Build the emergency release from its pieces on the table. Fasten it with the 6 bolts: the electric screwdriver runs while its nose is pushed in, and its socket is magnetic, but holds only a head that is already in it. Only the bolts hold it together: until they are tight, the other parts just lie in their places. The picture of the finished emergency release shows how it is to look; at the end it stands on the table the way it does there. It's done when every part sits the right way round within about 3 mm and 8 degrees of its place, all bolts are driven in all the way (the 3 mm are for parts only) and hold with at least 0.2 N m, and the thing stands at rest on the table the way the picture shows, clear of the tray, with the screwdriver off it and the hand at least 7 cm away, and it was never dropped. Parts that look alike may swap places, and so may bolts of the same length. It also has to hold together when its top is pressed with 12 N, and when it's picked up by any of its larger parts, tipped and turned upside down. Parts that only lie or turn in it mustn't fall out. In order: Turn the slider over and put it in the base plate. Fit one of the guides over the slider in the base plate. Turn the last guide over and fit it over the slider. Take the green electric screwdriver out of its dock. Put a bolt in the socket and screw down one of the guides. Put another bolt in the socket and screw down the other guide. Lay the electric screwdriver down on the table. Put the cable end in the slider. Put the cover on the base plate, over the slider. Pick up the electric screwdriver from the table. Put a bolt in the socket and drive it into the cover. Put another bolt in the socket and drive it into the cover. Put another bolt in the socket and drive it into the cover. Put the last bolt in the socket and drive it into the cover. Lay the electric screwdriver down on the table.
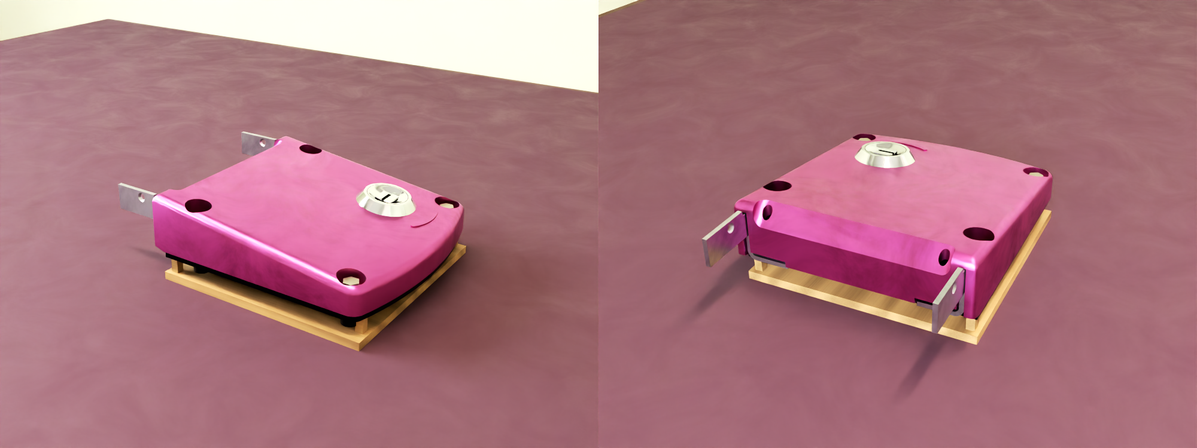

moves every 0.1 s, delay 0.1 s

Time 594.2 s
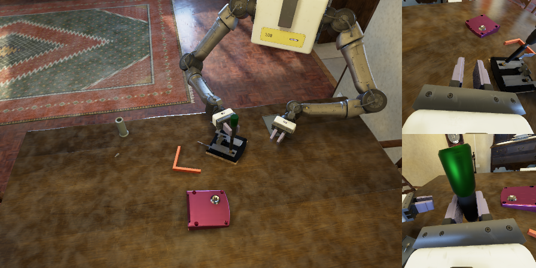C551 R535725439551499414414499449029e483722557 L576740441444527421418497557021e684711468

hold
R500500500
R500502500
R500503500
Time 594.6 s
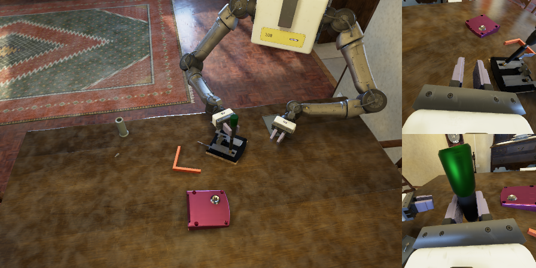C551 R535726439551499414414499449029e483723557 L576740441444527421418497557021e684711468

R500503499
hold
R500500500
hold
